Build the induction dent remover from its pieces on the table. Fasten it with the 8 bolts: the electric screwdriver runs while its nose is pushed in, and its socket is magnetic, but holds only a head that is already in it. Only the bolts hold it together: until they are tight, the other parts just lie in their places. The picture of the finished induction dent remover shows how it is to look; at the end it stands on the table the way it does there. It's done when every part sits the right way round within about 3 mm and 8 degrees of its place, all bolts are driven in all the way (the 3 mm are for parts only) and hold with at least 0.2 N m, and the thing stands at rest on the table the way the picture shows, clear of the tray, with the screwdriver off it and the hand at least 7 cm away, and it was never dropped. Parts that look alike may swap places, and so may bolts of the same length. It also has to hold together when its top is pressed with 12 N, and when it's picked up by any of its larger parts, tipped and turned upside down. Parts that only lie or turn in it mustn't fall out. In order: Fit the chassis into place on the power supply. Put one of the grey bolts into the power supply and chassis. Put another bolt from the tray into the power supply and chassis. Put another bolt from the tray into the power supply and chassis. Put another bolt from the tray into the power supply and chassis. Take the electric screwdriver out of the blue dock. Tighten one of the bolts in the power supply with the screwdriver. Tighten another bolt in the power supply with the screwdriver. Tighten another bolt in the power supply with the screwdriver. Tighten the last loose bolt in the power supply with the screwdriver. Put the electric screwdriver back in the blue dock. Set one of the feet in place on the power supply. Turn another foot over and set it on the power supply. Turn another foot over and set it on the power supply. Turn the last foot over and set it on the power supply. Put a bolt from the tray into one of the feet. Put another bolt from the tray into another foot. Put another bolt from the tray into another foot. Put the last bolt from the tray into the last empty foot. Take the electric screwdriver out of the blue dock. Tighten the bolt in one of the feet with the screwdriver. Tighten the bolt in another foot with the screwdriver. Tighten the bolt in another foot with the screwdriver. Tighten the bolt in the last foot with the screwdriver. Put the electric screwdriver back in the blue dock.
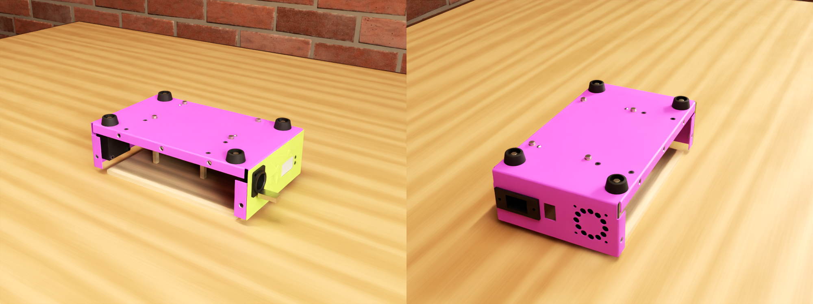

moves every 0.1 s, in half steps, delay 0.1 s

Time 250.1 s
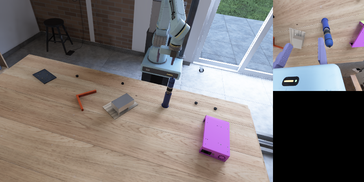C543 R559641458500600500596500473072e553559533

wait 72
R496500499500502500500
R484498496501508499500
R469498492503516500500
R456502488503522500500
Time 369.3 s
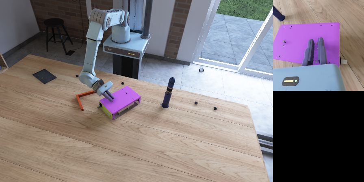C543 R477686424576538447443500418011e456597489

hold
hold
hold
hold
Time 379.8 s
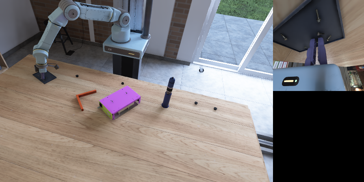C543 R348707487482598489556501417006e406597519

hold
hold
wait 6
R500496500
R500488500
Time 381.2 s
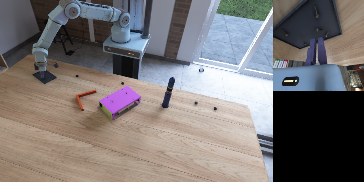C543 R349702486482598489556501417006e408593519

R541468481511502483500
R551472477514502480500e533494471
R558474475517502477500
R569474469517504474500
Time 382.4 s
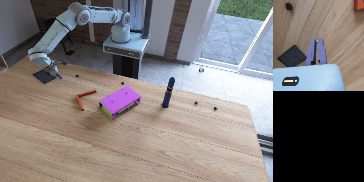C543 R394686465538590521545501411006e424597503

R598488450511516472500
R598490450509518473500
R597490452508520472500
R597490449507522473500
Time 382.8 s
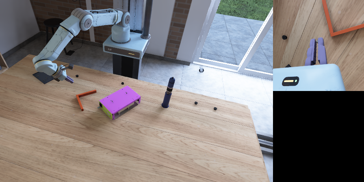C543 R418683453561576522533501406006e430603497

R597490446507522476500
R597492446505524477500
R592494448502526480500
R594494449501526482500
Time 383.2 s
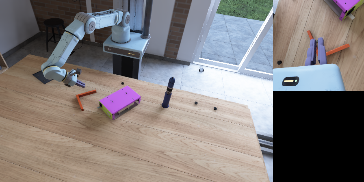C543 R436681443575564515519501402006e434605495

R594494446500528483500e545492482
R591496446498530484500
R590498445498532487500
R588502446500532489500
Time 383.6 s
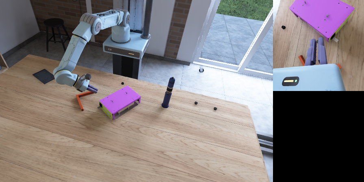C543 R457680432584554499498500400006e443604491

R584506450498532490500
R577508455497530494500
R564506459497528497500
R555508464497524497500
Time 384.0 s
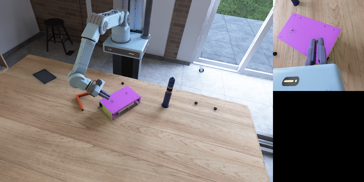C543 R475680421586547479476501403006e453602488

R546512470499520499500
R536514477500518500500
R525514483499514499500
R514516488499508499500
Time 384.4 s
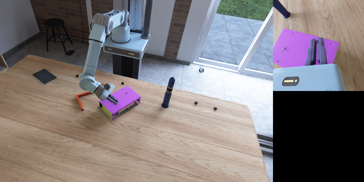C543 R486683414582545466461500408006e460601487

R508512494500504500500
hold
hold
hold
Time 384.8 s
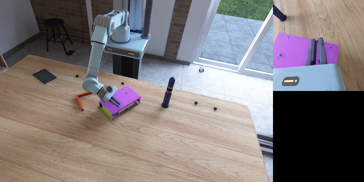C543 R488685413581545462457500410006e462603486

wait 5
R500502500
R499504499
R499506499
R500508500
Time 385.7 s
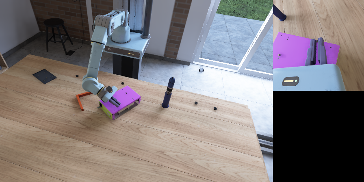C543 R488685412581545462457500410006e461603486

R501508499
R501506499
R500506500
R500504500
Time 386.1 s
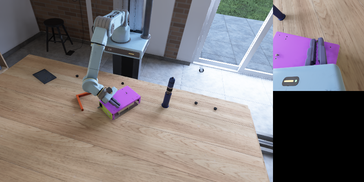C543 R488687412581545462457500410006e461605486

R500504500
R500504500
R500504500
R500506500
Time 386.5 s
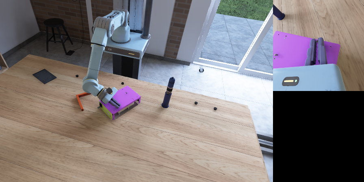C543 R488688412581545462457500410006e461605486

R500506500
hold
R500504500
hold
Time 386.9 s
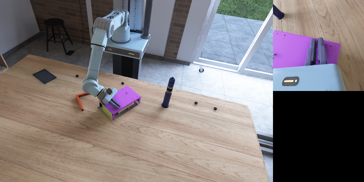C543 R488689412581545462457500409006e461606486

hold
hold
hold
R501500499500500500514
R501500499500500500505
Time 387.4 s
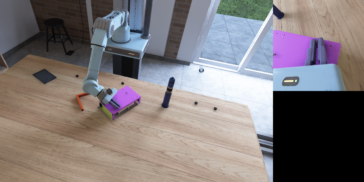C543 R488689412581545462457500410007e461606485

R500500500
hold
hold
R499498499
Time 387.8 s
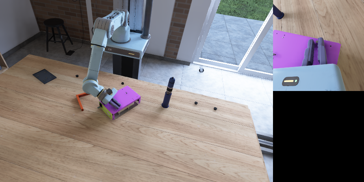C543 R488689412581545462457500410011e461606485

R500496497
R500490497
R500484500
R500486500
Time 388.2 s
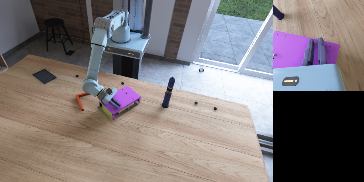C543 R488687412581545462457500410011e461605486

hold
hold
hold
hold
